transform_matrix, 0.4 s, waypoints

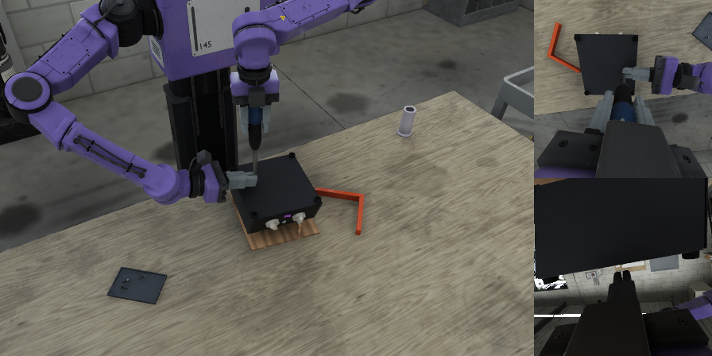R 450 -95 146, 15 96 -22, -99 16 0, 2. L 452 -84 303, 0 0 -100, -34 -94 0, 34. Base. Camera 1193 -460 919, -64 35 -68, 48 88 1
right matrix: -0.036 -0.988 0.152 0.450 -0.212 0.157 0.965 -0.095 -0.977 0.003 -0.215 0.146; gripper: 0.002
left matrix: 0.942 -0.336 -0.003 0.452 -0.336 -0.942 0.000 -0.084 -0.003 0.001 -1.000 0.303; gripper: 0.034
base: 0.000 0.000 0.000

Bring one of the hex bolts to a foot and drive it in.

right matrix: -0.036 -0.988 0.153 0.450 -0.213 0.157 0.964 -0.095 -0.976 0.003 -0.216 0.146; gripper: 0.003
left matrix: 0.814 -0.580 -0.003 0.453 -0.580 -0.814 0.001 -0.082 -0.003 0.001 -1.000 0.302; gripper: 0.000
